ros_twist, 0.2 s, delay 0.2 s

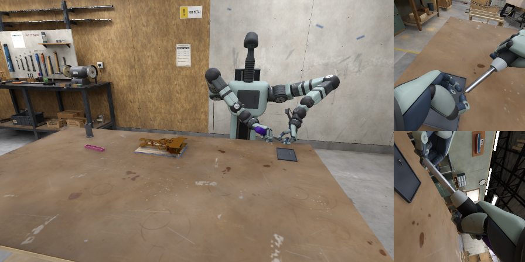R 564 76 102, 61 15 -78, 40 79 47, 0, tips 29 54 86, 16 30 59, 5 29 58, -7 26 54. L 453 165 71, 8 -78 -62, -84 -39 38, 3, tips 14 -29 91, 15 -51 92, 5 -37 62, -8 -34 55. Base. Camera 1588 -126 526, -93 -14 -34, -15 99 0

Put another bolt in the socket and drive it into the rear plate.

right_twist: {linear: {x: -0.014, y: -0.175, z: 0.091}, angular: {x: -0.29, y: 0.01, z: -0.32}}
right_gripper: {position: 0.000}
right_thumb: {thumb_x: 0.003, thumb_y: 0.004, thumb_z: -0.005}
right_index: {index_x: 0.000, index_y: 0.000, index_z: 0.000}
right_middle: {middle_x: 0.000, middle_y: 0.000, middle_z: 0.000}
right_ring: {ring_x: 0.000, ring_y: -0.001, ring_z: 0.005}
left_twist: {linear: {x: 0.000, y: 0.000, z: 0.000}, angular: {x: 0.00, y: 0.00, z: 0.00}}
left_gripper: {position: 0.003}
left_thumb: {thumb_x: 0.000, thumb_y: 0.000, thumb_z: 0.000}
left_index: {index_x: 0.000, index_y: 0.000, index_z: 0.000}
left_middle: {middle_x: 0.000, middle_y: 0.000, middle_z: 0.000}
left_ring: {ring_x: 0.000, ring_y: 0.000, ring_z: 0.000}
cmd_vel: {linear: {x: 0.000, y: 0.000}, angular: {z: 0.00}}
